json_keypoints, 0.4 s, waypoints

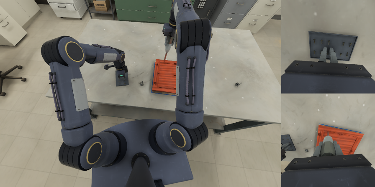R 612 -293 212, 0 1 -100, -2 -100 -1, 34. L 531 47 15, 0 0 -100, 100 -1 0, 10. Base. Camera 37 -11 690, 45 -7 -89, -16 -99 0
{"right": {"points": [612.5, -293.7, 332.3, 612.8, -265.9, 212.4, 611.8, -319.9, 212.1]}, "left": {"points": [530.8, 47.0, 135.0, 546.0, 47.1, 15.1, 516.3, 47.5, 15.0]}, "base": [0.0, 0.0, 0.000]}

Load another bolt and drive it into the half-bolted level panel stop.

{"right": {"points": [614.3, -292.5, 333.5, 614.3, -281.1, 213.6, 613.9, -302.2, 213.5]}, "left": {"points": [531.0, 46.8, 133.3, 540.9, 47.1, 13.3, 520.9, 47.2, 13.4]}, "base": [-0.1, 0.0, 0.000]}
